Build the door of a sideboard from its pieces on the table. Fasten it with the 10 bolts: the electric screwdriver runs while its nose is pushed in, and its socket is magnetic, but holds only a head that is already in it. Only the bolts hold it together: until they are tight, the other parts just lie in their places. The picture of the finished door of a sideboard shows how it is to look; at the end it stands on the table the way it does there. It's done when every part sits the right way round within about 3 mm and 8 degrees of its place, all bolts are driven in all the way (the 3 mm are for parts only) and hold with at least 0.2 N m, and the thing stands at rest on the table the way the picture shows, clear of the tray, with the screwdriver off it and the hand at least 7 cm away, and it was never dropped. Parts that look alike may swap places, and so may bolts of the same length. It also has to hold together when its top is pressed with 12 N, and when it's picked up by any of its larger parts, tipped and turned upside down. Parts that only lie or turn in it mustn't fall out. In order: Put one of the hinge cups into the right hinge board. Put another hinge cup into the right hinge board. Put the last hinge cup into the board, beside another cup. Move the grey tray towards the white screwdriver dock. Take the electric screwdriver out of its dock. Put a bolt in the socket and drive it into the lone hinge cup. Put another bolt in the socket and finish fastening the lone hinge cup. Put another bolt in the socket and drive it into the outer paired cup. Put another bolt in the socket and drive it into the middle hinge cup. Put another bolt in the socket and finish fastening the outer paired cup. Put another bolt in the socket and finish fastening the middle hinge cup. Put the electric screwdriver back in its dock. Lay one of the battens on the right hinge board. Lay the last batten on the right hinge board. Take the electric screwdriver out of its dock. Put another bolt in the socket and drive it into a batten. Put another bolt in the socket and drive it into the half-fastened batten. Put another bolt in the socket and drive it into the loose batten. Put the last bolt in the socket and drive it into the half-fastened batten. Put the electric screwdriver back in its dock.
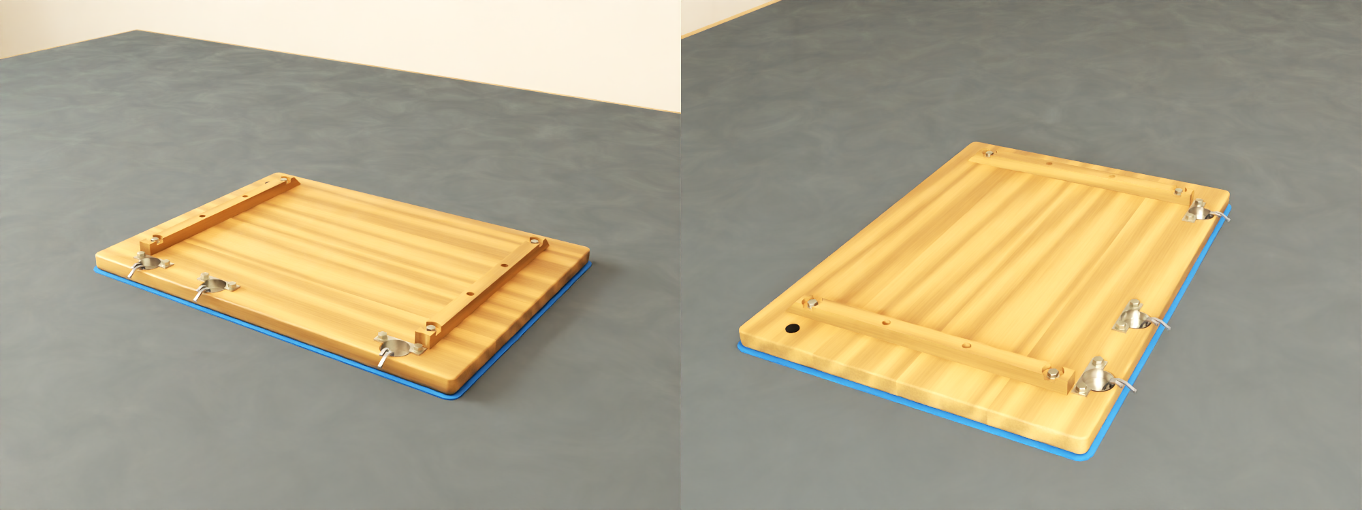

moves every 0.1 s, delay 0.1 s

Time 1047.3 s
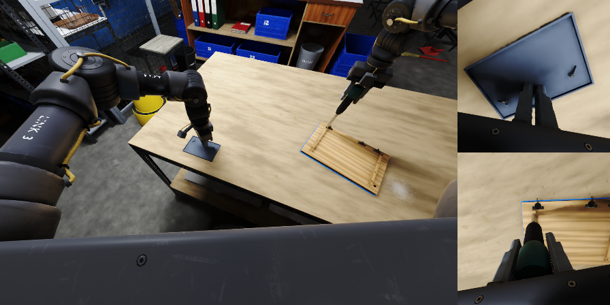C557 R618599376500600501587500450035e615519315 L472644354500600500453500588006e423548329

hold
hold
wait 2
R499499500499500499500
hold
hold
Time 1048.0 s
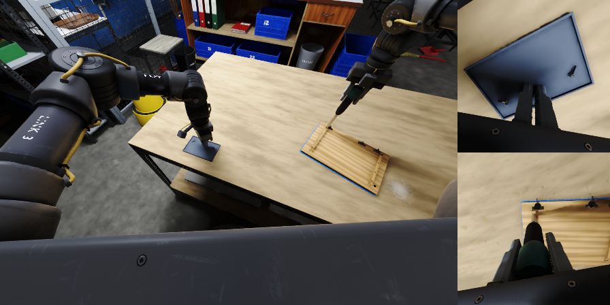C557 R618600376500600500587500450035e615519315 L472644354499600500453500588006e423548329

hold
hold
hold
hold
hold
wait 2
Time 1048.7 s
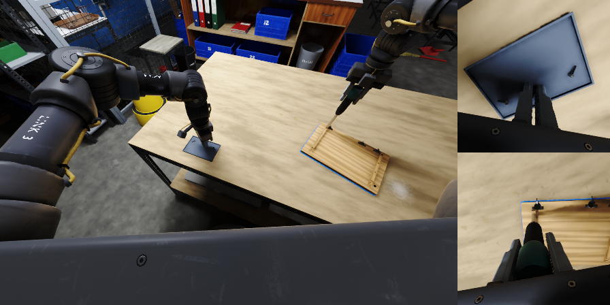C557 R618600376500600500587500450035e615519315 L472644354500600500453500588006e423548329

L500500500
R500500499 L500498500e501496500
R500501499e500498500 L500496499
R500502499 L499493497
R500502500 L498492496
R500505499 L497500495
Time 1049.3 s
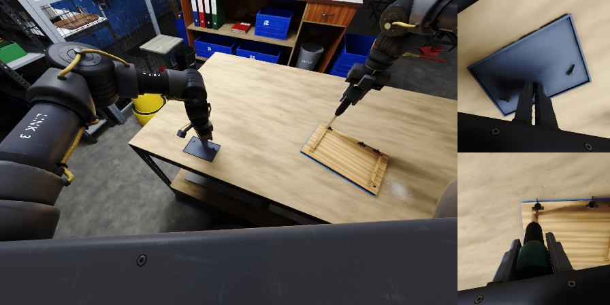C557 R618601376500600500587500450035e615519315 L471642354499600500453500588006e423546329

R500505499 L498504497
R500506499 L499507498
R501506499 L500505499
hold
L500500500500500500515
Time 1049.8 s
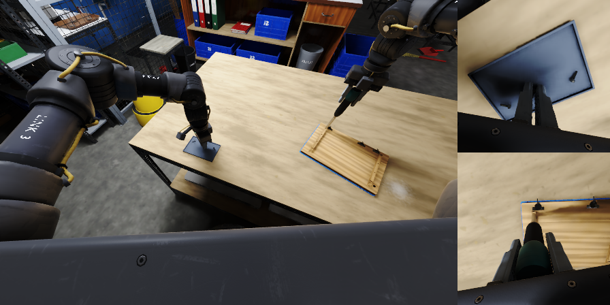C557 R618602377500600501587500450035e616520315 L471644353499600500453500588006e423547329

L501500500500500500506
L501500501
hold
hold
L500500500
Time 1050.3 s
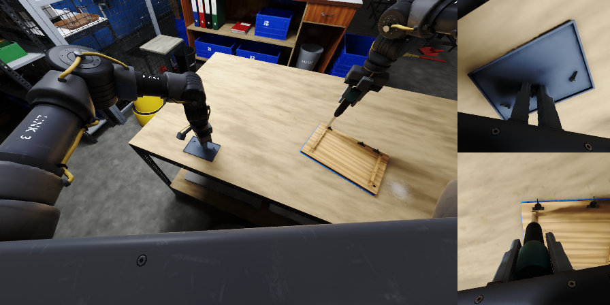C557 R619602377500600501587500450035e616520315 L471644353500600500453500588012e423547329

hold
hold
L500499500
L500497500
L501494501500500500497
